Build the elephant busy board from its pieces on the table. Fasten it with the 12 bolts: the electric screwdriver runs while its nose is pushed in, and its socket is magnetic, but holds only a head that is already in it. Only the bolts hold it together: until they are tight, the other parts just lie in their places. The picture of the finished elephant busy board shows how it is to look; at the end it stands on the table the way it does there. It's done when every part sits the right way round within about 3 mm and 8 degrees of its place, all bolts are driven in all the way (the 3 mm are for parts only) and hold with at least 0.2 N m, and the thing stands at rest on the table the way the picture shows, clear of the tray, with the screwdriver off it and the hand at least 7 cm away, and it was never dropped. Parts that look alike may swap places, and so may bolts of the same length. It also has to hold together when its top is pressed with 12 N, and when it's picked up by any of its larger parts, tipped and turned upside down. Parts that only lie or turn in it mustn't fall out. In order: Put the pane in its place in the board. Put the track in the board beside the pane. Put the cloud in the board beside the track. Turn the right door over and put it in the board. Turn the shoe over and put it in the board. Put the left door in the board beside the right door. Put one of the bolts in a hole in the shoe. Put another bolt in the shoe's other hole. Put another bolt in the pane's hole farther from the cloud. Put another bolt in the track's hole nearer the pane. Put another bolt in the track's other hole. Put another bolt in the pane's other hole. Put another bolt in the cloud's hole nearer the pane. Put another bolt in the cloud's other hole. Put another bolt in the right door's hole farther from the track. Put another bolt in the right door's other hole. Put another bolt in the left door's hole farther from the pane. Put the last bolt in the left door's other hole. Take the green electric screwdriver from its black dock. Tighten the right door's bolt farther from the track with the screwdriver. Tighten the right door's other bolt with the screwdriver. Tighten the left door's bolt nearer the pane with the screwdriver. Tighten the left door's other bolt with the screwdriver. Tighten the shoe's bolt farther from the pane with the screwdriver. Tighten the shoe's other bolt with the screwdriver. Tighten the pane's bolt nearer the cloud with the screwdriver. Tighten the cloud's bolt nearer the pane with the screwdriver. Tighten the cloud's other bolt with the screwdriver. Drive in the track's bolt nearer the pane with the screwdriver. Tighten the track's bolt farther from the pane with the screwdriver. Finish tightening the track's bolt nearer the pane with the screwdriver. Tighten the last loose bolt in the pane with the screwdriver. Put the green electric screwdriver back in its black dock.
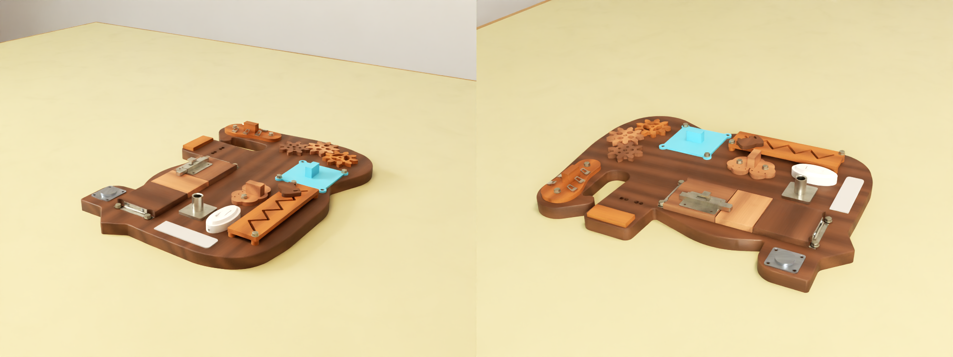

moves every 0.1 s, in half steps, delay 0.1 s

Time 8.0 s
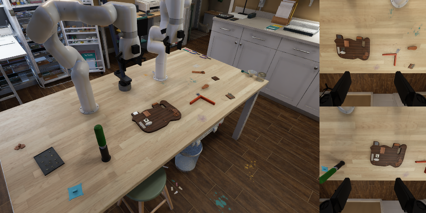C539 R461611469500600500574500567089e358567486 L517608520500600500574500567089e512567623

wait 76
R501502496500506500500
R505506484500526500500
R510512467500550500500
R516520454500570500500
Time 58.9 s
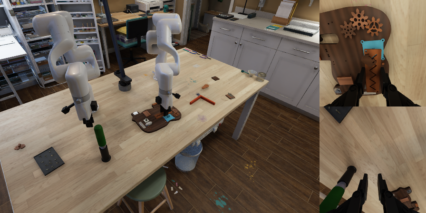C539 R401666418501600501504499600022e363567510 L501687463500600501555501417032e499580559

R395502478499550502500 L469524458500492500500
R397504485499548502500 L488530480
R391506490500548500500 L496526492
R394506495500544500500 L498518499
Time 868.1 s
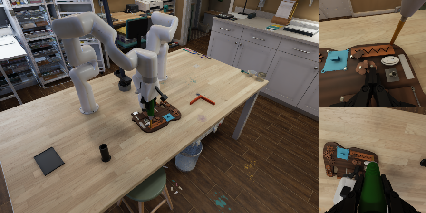C539 R486655446502600499436500423037e391565489 L487697472538564433413500451000e498577564

hold
hold
hold
hold
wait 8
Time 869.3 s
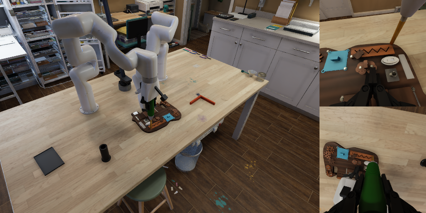C539 R486655446502600499436500423037e391565489 L487697472538564433413500451000e498577564

hold
hold
hold
hold
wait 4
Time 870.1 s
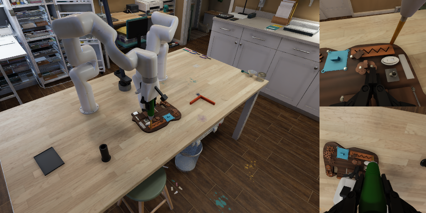C539 R486655446502600499436500423037e391565489 L487697472538564433413500451000e498577564

hold
hold
hold
hold
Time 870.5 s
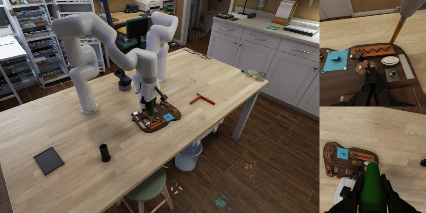C539 R486655446502600499436500423037e391565489 L487697472538564433413500451000e498577564

hold
hold
hold
hold
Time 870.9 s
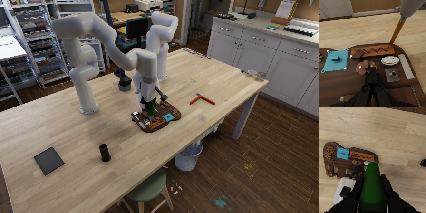C539 R486655446502600499436500423037e391565489 L487697472538564433413500451000e498577564

hold
hold
hold
hold
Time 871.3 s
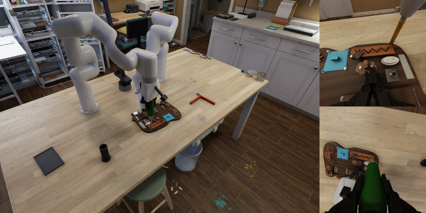C539 R486655446502600499436500423037e391565489 L487697472538564433413500451000e498577564

hold
R497504500
R497494500
R499488502
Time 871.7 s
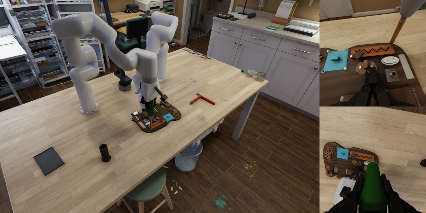C539 R486655446502600499436501423037e390565489 L487697472538564433413500451000e498577564

R499484502
R503480500
hold
hold
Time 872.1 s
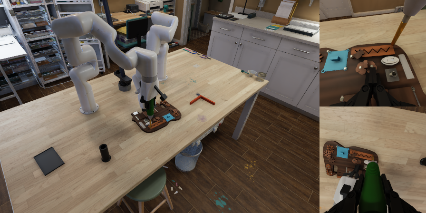C539 R485653446501600499436500423037e390565489 L487697472538564433413500451000e498577564

hold
hold
hold
hold
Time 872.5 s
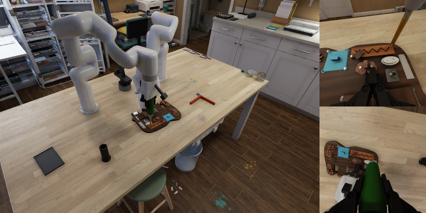C539 R485653446501600500436500423037e390565489 L487697472538564433413500451000e498577564

R501492498
R503484500
R503482500
R502486501
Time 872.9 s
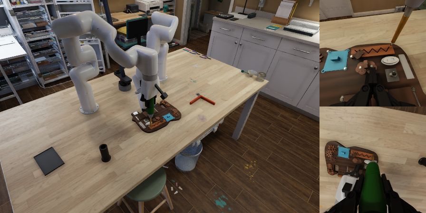C539 R486650446501600499436500423037e390565489 L487697472538564433413500451000e498577564

R500492500
R500492500
hold
R498496499
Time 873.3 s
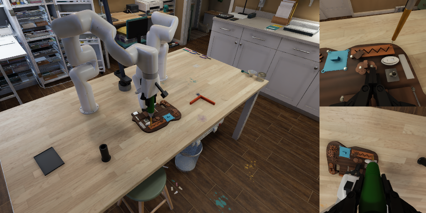C539 R486649446501600499436500423037e390565490 L487697472538564433413500451000e498577564

hold
hold
hold
hold
hold
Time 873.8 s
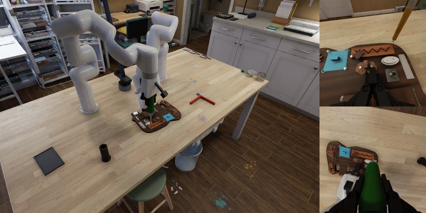C539 R486649446501600499436500423037e390565490 L487697472538564433413500451000e498577564

hold
hold
hold
hold
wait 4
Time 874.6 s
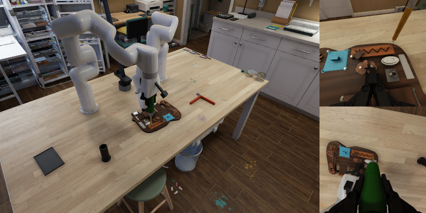C539 R486649446501600499436500423037e390565490 L487697472538564433413500451000e498577564

hold
hold
hold
hold
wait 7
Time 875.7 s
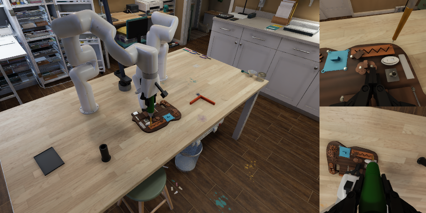C539 R486649446501600499436500423037e390565490 L487697472538564433413500451000e498577564

hold
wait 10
R500498500
R500512500
R500528500
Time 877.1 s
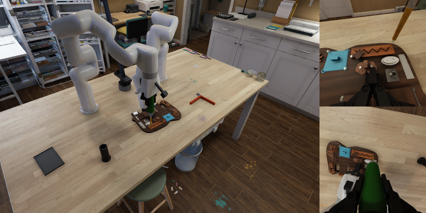C539 R486649446501600499436500423037e390565490 L487697472538564433413500451000e498577564

R499536502
R500520503
hold
R499500502
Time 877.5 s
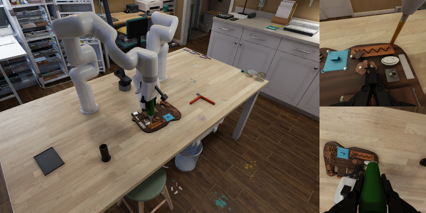C539 R486655446501600499436500423037e391565489 L487697472538564433413500451000e498577564

hold
hold
hold
R500504500
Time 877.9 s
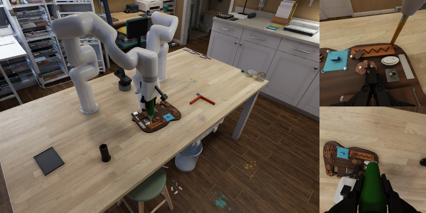C539 R486654446501600499436500423037e391565489 L487697472538564433413500451000e498577564

R500506500
R500508500
hold
R500508500
hold
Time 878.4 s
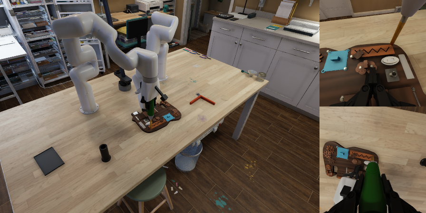C539 R486655446501600499436500423037e391565489 L487697472538564433413500451000e498577564

R500508500
hold
hold
R500508500
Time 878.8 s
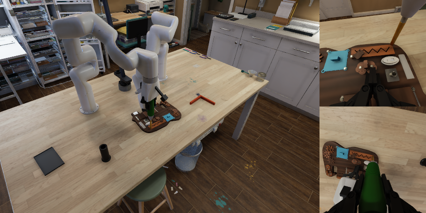C539 R486655446500600499436500423037e391565489 L487697472538564433413500451000e498577564

hold
hold
hold
hold
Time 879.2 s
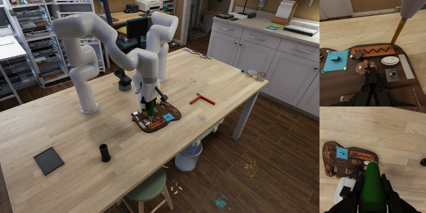C539 R486656446500600499436500423037e391565489 L487697472538564433413500451000e498577564

hold
R499508502
hold
hold
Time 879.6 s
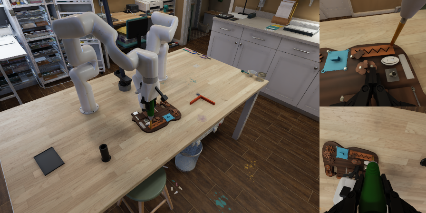C539 R486656446501600499436500423037e391565489 L487697472538564433413500451000e498577564

hold
R500508500
hold
hold
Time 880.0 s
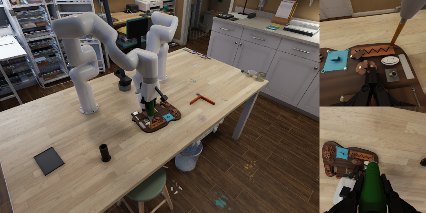C539 R486656446500600499436500423037e391565489 L487697472538564433413500451000e498577564

hold
hold
hold
hold
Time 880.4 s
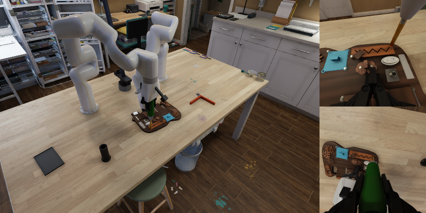C539 R486656446500600499436500423037e391565488 L487697472538564433413500451000e498577564

hold
hold
R500508500
hold
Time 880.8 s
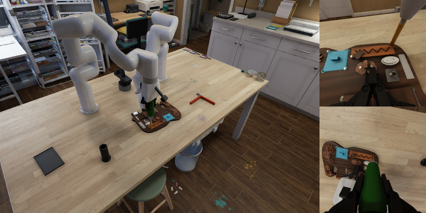C539 R486656446500600499436500423037e391565488 L487697472538564433413500451000e498577564

hold
hold
hold
R499508502
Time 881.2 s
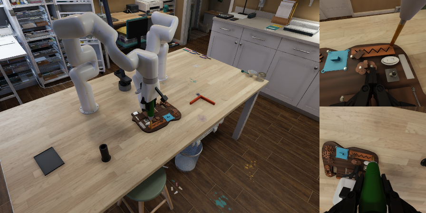C539 R486656446500600499436500423037e392565488 L487697472538564433413500451000e498577564

hold
hold
hold
R500508500
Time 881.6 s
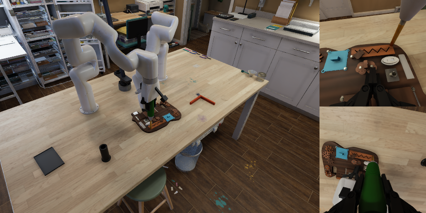C539 R486656446501600499436500423037e391565488 L487697472538564433413500451000e498577564

hold
hold
hold
hold
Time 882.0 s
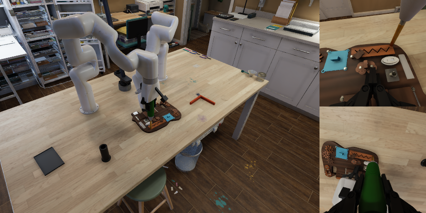C539 R486657446500600499436500423037e392565488 L487697472538564433413500451000e498577564

R500508500
hold
hold
R499508502
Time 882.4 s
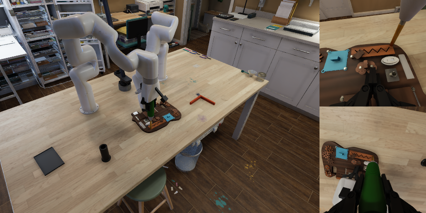C539 R486657446500600499436500423037e392565488 L487697472538564433413500451000e498577564

hold
hold
hold
hold
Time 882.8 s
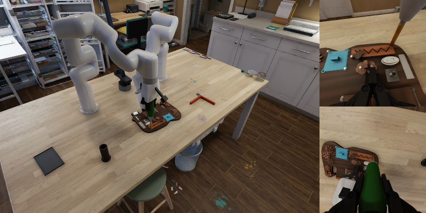C539 R486657446500600499436500423037e392565488 L487697472538564433413500451000e498577564

hold
hold
hold
hold
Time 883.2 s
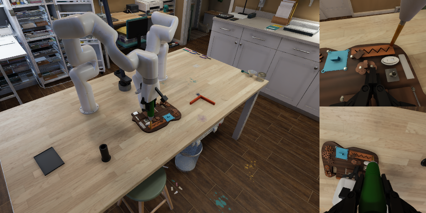C539 R486657446500600499436500423037e392565488 L487697472538564433413500451000e498577564

hold
hold
R499500502
R499492502
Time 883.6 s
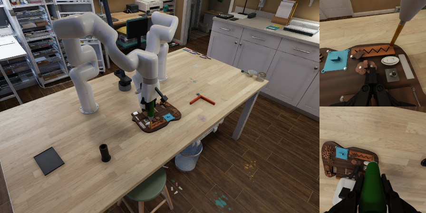C539 R486657446500600499436500423037e391565488 L487697472538564433413500451000e498577564

R499486502
R500486500
R503484500502500501500
hold
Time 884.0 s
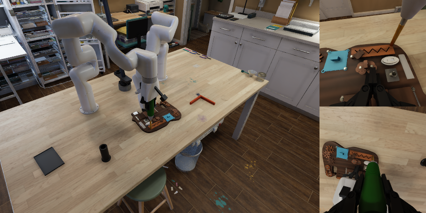C539 R485655446501600499436500423037e391565489 L487697472538564433413500451000e498577564

R500494500
hold
hold
hold
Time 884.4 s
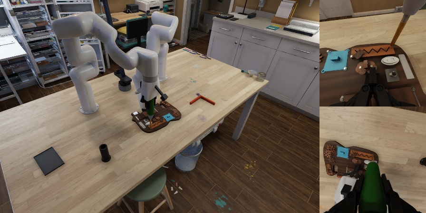C539 R486654446500600500436500423037e391565489 L487697472538564433413500451000e498577564

hold
hold
hold
hold
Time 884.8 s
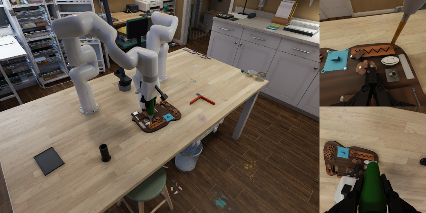C539 R486654446500600500436500423037e391565489 L487697472538564433413500451000e498577564

hold
hold
hold
hold
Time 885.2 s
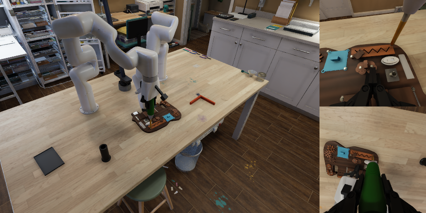C539 R486654446500600500436500423037e391565489 L487697472538564433413500451000e498577564

hold
hold
hold
hold
